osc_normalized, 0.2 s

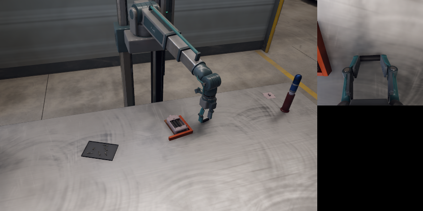R 669 180 25, -1 1 -100, -27 96 1, 47. Base. Camera 1572 -325 888, -76 21 -62, 26 97 1

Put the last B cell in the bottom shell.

[0.001, 0.006, 0.111, 0.000, 0.000, 0.000, 0.21, 0.000, 0.000, 0.000]
